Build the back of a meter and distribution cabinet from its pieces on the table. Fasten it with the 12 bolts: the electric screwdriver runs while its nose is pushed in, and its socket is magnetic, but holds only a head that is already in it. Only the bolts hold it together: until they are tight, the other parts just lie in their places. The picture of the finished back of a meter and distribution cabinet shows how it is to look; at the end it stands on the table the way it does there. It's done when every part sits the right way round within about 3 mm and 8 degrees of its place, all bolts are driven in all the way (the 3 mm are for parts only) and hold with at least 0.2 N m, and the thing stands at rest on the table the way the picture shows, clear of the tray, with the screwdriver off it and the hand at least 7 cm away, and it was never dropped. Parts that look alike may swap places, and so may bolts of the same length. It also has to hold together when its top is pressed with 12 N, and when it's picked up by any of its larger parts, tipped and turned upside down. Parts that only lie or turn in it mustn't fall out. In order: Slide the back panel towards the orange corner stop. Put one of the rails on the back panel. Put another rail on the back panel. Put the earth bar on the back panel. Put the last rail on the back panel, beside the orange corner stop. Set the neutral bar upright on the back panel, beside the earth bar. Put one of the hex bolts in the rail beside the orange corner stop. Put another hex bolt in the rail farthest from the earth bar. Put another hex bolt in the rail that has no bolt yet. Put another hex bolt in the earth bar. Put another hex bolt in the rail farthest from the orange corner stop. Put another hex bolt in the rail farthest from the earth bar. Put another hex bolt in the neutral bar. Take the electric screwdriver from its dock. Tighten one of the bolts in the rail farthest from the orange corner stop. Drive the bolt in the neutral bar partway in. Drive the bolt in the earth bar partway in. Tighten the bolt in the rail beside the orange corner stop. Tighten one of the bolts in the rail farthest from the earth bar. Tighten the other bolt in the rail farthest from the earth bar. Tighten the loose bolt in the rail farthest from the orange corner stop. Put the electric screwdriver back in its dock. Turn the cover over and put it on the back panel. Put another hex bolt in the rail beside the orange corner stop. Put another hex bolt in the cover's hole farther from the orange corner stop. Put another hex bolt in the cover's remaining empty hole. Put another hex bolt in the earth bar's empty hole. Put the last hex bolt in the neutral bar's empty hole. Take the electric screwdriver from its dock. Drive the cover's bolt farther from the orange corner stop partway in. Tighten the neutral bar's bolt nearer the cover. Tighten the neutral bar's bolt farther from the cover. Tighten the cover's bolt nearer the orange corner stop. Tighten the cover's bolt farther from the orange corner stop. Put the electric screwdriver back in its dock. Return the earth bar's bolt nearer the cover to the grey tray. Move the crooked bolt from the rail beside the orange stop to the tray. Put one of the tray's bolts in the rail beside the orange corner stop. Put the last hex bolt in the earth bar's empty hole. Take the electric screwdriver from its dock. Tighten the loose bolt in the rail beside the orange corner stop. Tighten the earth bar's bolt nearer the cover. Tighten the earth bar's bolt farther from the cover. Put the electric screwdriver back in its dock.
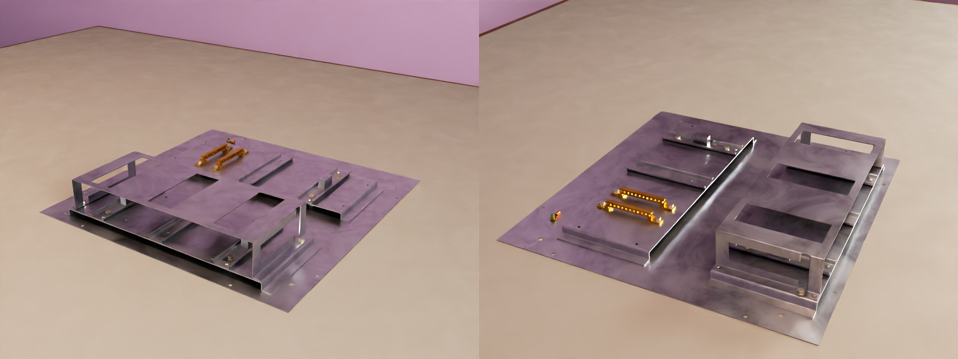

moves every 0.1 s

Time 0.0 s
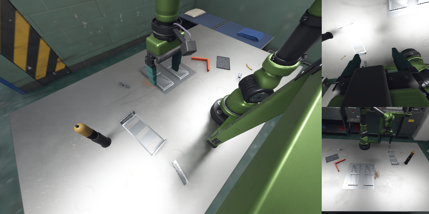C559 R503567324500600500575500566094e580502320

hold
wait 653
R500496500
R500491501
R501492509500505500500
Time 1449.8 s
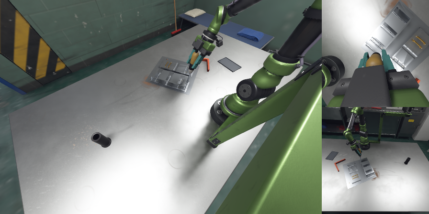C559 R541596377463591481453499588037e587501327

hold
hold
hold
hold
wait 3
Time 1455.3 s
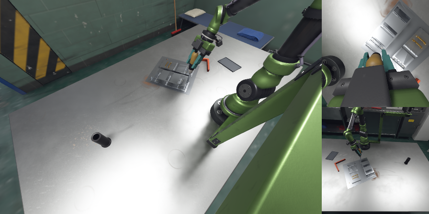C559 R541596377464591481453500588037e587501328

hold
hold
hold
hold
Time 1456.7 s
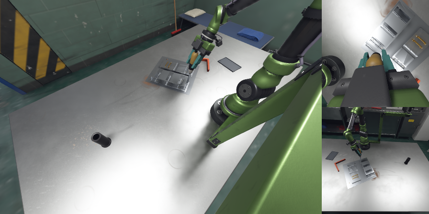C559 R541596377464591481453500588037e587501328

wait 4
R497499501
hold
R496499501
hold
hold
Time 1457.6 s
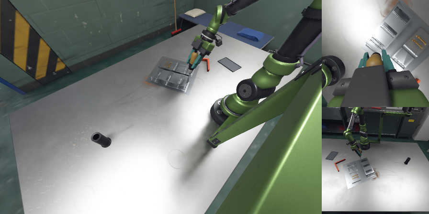C559 R540596377464592481453500588037e587501328

R496500501
hold
hold
hold
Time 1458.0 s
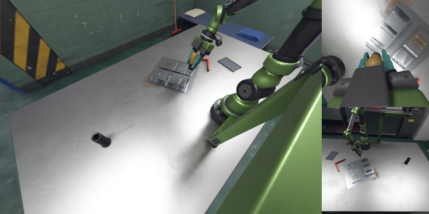C559 R540596377465592481453500588037e587501328

hold
hold
R497500501
hold
R496500501
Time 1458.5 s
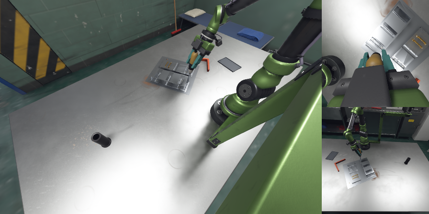C559 R540596377465592481453500588037e587502328

hold
hold
hold
hold
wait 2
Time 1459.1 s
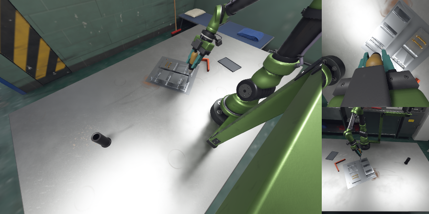C559 R540596377465592481453500588037e586502328

hold
hold
hold
R496499500
R495498500
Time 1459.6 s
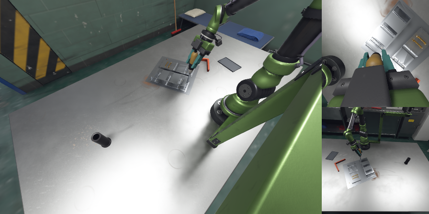C559 R540596377465592481453500588037e586502328

hold
R496499501
hold
R497500501
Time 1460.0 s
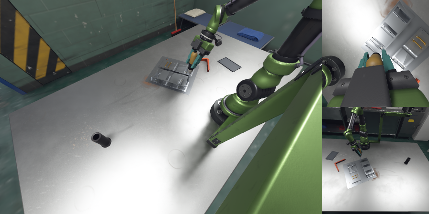C559 R540596377465592481453500588037e586502328

hold
hold
hold
hold
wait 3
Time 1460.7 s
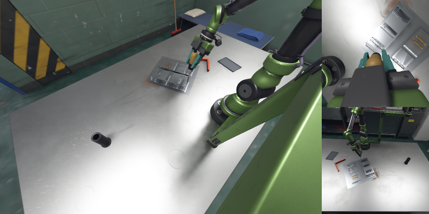C559 R540596377465592481453500588037e586502328

R498500502
hold
hold
hold
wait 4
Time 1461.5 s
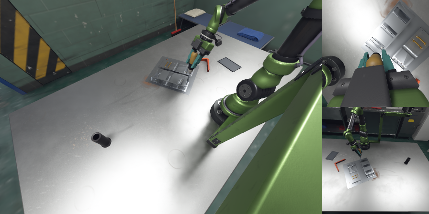C559 R540596377464591480453501588037e586502328

hold
hold
R498499501
hold
hold
hold
hold
R498500501
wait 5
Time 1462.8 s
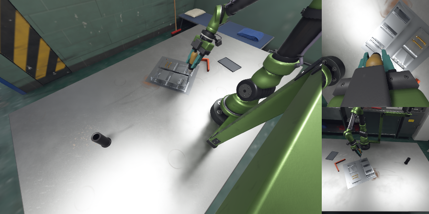C559 R540596377464591481453500588037e586502328

hold
R498499501
R498498501
R499498501
hold
R499499502
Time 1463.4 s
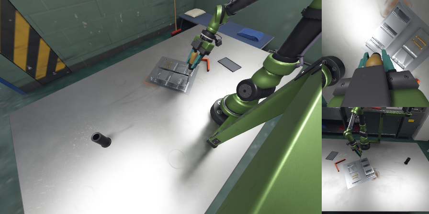C559 R540596377464591481453500588037e586502328

hold
hold
hold
hold
hold
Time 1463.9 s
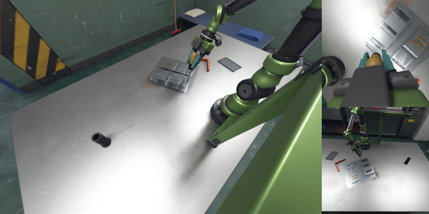C559 R540596377464591480453500588037e586502328

hold
hold
hold
R499500501
R500500501
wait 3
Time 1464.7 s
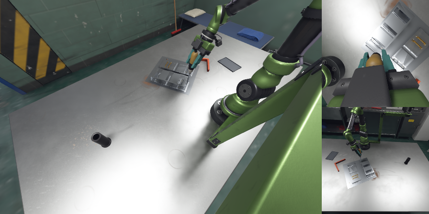C559 R540596377463591480453500588037e587502328

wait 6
R500499502
hold
hold
hold
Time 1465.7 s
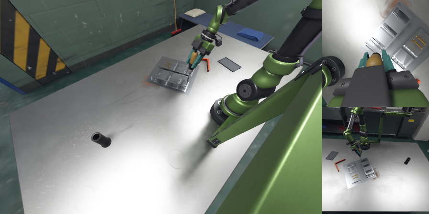C559 R540596377463591480453500588037e586502328

hold
R501500502
hold
hold
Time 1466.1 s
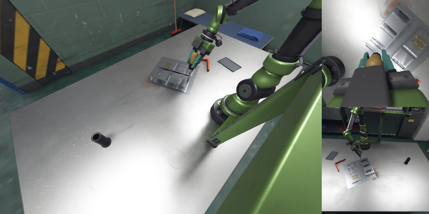C559 R540596377463591480453500588037e587502329

hold
hold
hold
hold
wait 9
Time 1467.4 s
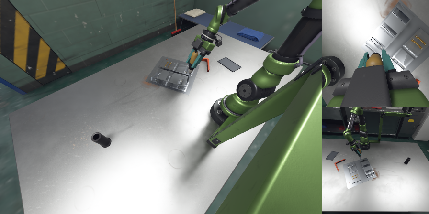C559 R540596377463591480453500588037e587502329

hold
hold
hold
hold
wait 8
